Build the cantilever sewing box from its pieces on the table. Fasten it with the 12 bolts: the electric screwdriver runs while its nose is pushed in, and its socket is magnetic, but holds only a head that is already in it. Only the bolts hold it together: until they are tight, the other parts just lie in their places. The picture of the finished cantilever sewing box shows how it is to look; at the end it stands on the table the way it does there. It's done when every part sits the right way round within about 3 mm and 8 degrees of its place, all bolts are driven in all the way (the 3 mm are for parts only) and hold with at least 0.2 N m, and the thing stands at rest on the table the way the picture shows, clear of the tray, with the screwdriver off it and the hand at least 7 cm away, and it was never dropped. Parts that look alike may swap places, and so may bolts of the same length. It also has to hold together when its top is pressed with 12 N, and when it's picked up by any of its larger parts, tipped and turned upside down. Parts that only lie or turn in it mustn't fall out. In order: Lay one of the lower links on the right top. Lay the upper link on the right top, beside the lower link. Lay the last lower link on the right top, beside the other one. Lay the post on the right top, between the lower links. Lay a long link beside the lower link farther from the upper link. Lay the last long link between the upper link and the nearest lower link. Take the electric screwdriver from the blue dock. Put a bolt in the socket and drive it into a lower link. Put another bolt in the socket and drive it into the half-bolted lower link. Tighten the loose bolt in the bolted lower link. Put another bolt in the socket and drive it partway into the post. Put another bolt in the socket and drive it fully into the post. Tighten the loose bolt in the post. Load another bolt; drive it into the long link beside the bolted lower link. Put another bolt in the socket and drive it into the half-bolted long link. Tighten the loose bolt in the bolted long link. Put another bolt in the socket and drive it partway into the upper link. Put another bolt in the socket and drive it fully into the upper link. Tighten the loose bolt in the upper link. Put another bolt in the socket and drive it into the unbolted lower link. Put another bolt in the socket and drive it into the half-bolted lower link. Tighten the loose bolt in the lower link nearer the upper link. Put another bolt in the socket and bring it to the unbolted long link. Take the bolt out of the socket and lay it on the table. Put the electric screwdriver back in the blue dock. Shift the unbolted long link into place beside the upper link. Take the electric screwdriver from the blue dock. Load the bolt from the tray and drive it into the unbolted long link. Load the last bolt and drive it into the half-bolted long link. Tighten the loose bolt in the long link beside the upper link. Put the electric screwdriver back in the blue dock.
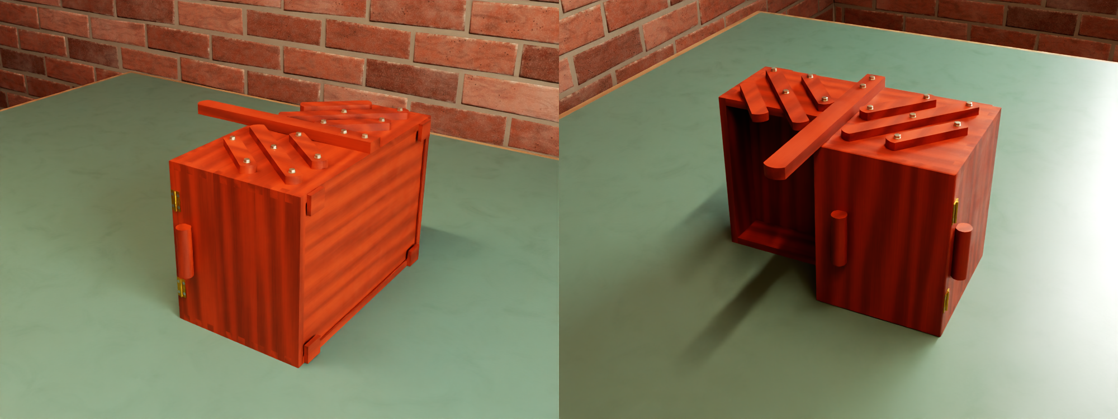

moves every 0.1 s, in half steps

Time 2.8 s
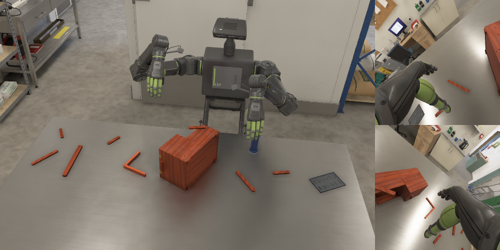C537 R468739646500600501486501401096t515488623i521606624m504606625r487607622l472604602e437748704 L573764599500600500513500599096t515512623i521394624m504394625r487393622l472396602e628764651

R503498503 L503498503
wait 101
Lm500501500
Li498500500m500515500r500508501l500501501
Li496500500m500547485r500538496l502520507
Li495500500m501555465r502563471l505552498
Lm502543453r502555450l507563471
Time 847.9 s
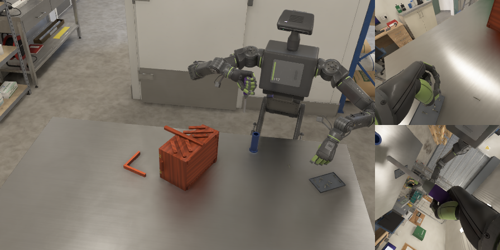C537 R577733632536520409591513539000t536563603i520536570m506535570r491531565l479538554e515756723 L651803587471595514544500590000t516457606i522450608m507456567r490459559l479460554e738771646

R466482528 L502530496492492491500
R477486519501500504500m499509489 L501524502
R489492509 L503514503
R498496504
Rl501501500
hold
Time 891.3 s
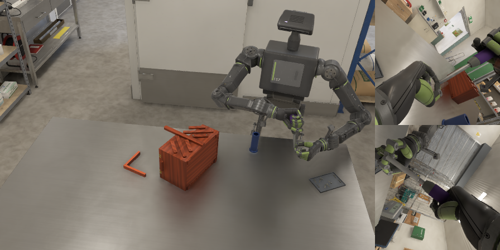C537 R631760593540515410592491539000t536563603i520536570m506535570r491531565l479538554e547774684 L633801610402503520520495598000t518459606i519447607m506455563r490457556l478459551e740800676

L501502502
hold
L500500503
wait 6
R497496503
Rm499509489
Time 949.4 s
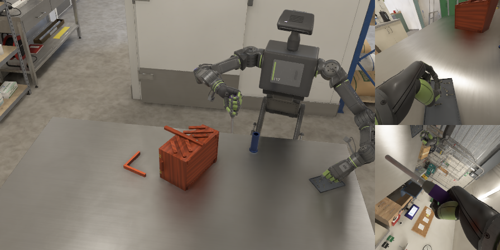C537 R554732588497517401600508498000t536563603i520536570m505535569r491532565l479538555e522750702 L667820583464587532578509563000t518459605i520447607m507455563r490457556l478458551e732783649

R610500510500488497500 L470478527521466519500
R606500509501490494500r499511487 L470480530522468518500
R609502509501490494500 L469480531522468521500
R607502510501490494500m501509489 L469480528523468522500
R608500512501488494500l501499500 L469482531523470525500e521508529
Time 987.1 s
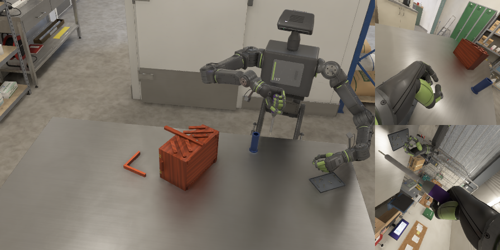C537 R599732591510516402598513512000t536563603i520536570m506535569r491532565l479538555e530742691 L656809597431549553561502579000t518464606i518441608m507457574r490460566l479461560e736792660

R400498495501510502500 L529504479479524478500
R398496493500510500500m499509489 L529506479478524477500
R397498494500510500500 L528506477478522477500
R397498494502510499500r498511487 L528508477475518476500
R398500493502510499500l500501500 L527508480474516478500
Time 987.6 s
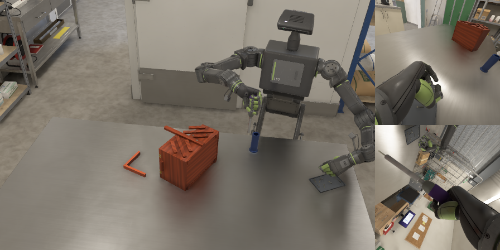C537 R571733589501516401599512503000t536563603i520536570m505535569r491532564l479538555e524746699 L665812590454573551576502565000t518464606i518441608m507457574r490460566l479461560e732785650

R400500495501512502500 L529508481472516476500
R400498495501512502500 L527510483472514476500t500501500
R398496496500510500500 L526510481471510477500t500498499i500502499m500500499r500500499l500500499
R398498496500510500500r499511488 L524510482469510479500t500497499i500503499m500500497r500500497l500500497
R400498495500510500500l501500501 L524510482469510479500
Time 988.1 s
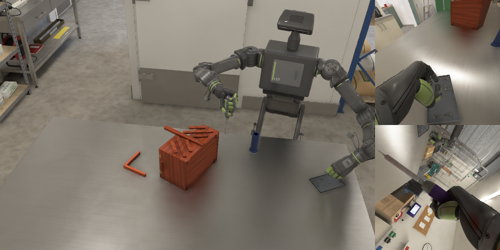C537 R545733587493516402599513495000t536563603i520536570m505535569r491532564l479539554e521748703 L672816584475590535583502556000t518463605i518442607m507457573r490460565l479461558e734780648

R400498495502510499500 L527512483469510479500t500501501i500499501m499499502r500500501l500500501
R400498495503512500500 L527516483468508480500m499500502l500500502
R404498494501512502500l501499500 L524522485471508480500m500500502
R424502496500508500500 L520530489479506487500m500500501l500500501
R446512498500506500500m500509490 L511534494488504492500
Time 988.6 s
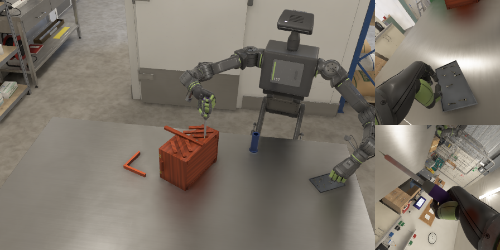C537 R519734585484516403598513486000t536563603i520536570m505535569r491532564l479538555e523746701 L680822579493599511587500549000t518464606i519442608m506457573r490460566l479461559e737780650

R472512500i501509489 L504532499495502497500
R491510502 L501522502
R501506504 L501510502
hold
Rm501509489
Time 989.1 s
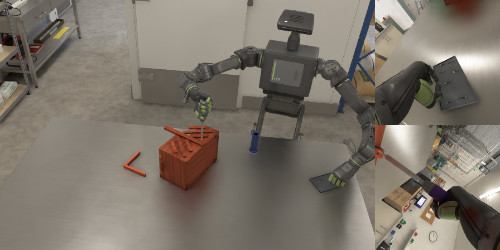C537 R515737585483516403598513485000t535564603i520536570m505535569r491532564l479538555e523747701 L680828578495599509588500548000t518464606i519441608m506457574r490460566l478461560e736782651

Ri501508488
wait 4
Rm500509489l501500500
hold
hold
hold
Rm499509489
hold
hold
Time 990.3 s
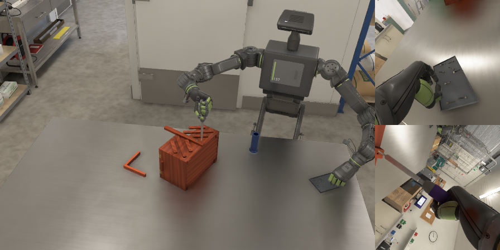C537 R515737585482516403598513484000t535564603i520536570m505535569r491532564l479538554e523747701 L680828578495599509588500548000t518464606i519441608m506457574r490460566l478461560e736782651

Rl501501500
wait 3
Ri502508488
hold
hold
Rm500509490r500511488
hold
hold
Rr499511488
hold
Rl501500501
hold
hold
R503498500m500508489
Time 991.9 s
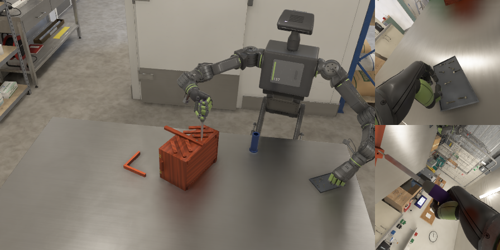C537 R515737585482516403598513484000t535564603i520536570m505535569r491532565l479538555e523747701 L680828578495599509588500548000t518464606i519441608m506457574r490460566l478461560e736782651

R502500496i501508487
R501500494
R499500493r498511488
R499500493
R500500497
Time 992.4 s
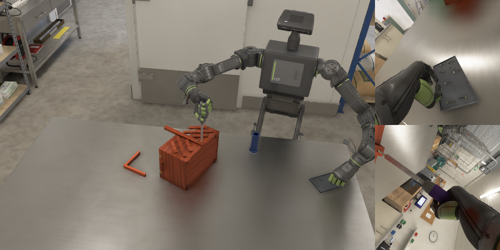C537 R515738583482516403598513484000t535564603i520536570m505535569r491532564l479538555e524747699 L680828578495599509588500548000t518464606i519441608m506457574r490460566l478461560e736782651

R502500499
R501500502
hold
R501500504l501499500
hold
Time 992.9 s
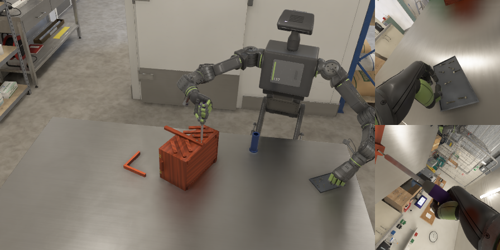C537 R515739582483516403598513485000t535564603i520536570m505535569r491532564l479538555e525747698 L680828578495599509588500548000t518464606i519441608m506457574r490460566l478461560e736782651

R500500503
R500500503r499511488
R503502503
hold
R500500503l501500500
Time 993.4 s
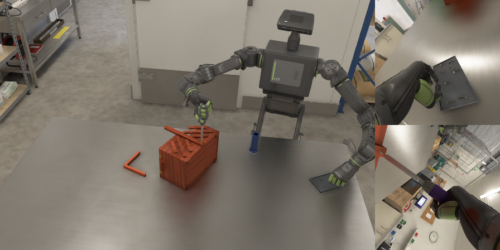C537 R515740582483516403598513484000t535564603i520536570m505535569r491532564l479538555e525748698 L680828578495599509588500548000t518464606i519441608m506457574r490460566l478461560e736782651

R500502503
R503502503
R503502503
hold
R500498503i501508488l500501500
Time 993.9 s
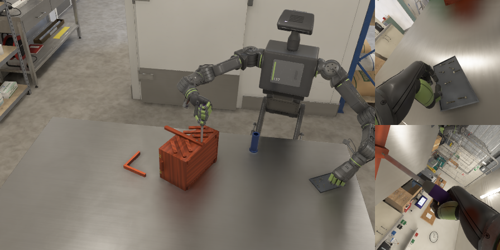C537 R515741582482516403598513484000t535564603i520536570m505535569r491532564l479538555e524748699 L680828578495599509588500548000t518464606i519441608m506457574r490460566l478461560e736782651

R500498503
R503500503
Rl501500500
hold
R500498503m501509490
hold
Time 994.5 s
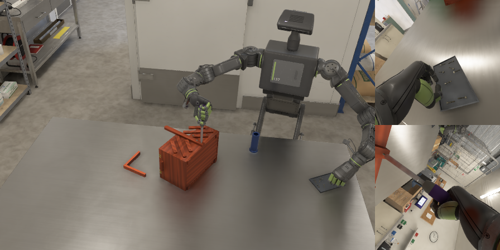C537 R515742582482516403598513484000t535564603i520536570m506535569r491532564l479538554e524749699 L680828578495599509588500548000t518464606i519441608m506457574r490460566l478461560e736782651

hold
Rm500509490
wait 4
R503500503
R503504503
R501508502
R500512500m499509490
R500512500r500511487
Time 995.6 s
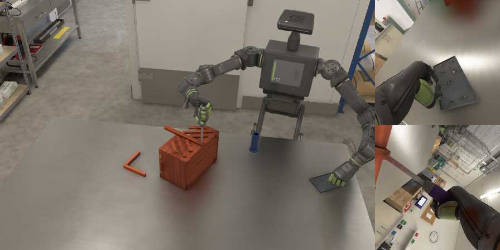C537 R515742582483516403598513485000t535564603i520536570m506535569r491532564l479538554e525749698 L680828578495599509588500548000t518464606i519441608m506457574r490460566l478461560e736782651

hold
R498510501l501499500
R498510501 L500498503
R498510501i502508488m500509490
R500510500
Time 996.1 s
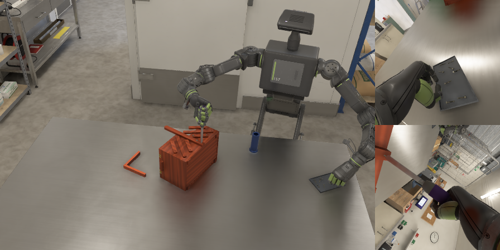C537 R515743582483517403598513485000t535564603i520536570m505535569r491532564l479538554e525749698 L680828578495599509588500548000t518464606i519441608m506457574r490460566l478461560e736782651

Rr499511488
R498510501
hold
R498510501
Rl501500500
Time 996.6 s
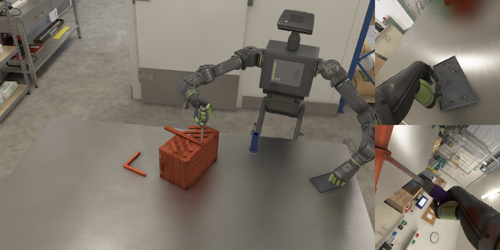C537 R515743582483517403598513485000t535564603i520536570m505535569r491532564l479538554e525749698 L680828578495599509588500548000t518464606i519441608m506457574r490460566l478461560e736782651

R500512503m501509490
hold
R498510501
Rl501501500
Ri501508488
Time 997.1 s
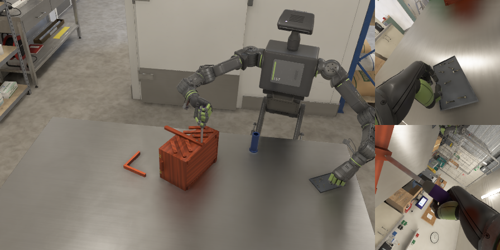C537 R515743582483517403598513485000t535564603i520536570m506535569r491532564l479538554e525749698 L680828578495599509588500548000t518464606i519441608m506457574r490460566l478461560e736782651

R500510503
R500512503
Rm500509490
hold
hold
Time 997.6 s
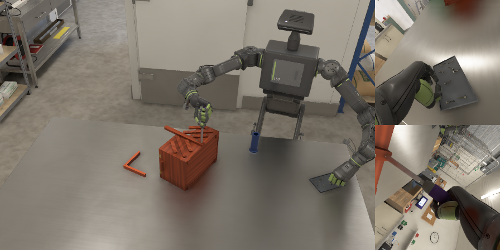C537 R516743582483517403598513485000t535564603i520536570m506535569r491532564l479538554e525749698 L680828578495599509588500548000t518464606i519441608m506457574r490460566l478461560e736782651

Rr498511488
hold
R498512501
Rr499511488l501500501
Rm500509489
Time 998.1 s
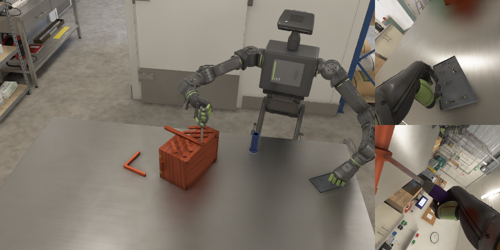C537 R515744582483517403598513485000t535564603i520536570m506535569r490532564l479538554e525749698 L680828578495599509588500548000t518464606i519441608m506457574r490460566l478461560e736782651

hold
hold
hold
R498512501
hold
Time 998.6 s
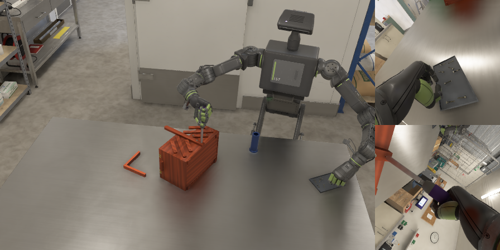C537 R515744582483517403598513485000t535564603i520536570m506535569r491532564l479538555e525749698 L680828578495599509588500548000t518464606i519441608m506457574r490460566l478461560e736782651

Rl501500500
hold
hold
Rr500511488
Rm499509490
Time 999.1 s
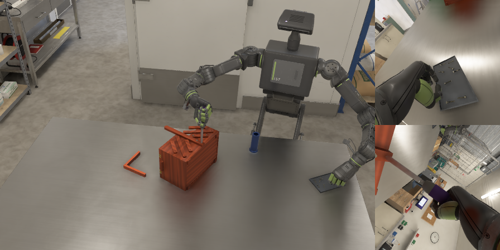C537 R515744582483517403598513485000t535564603i520536570m506535569r491532564l479538555e525749698 L680828578495599509588500548000t518464606i519441608m506457574r490460566l478461560e736782651

R500512503
hold
hold
R498510501i502508488
Rm500509490r499511488
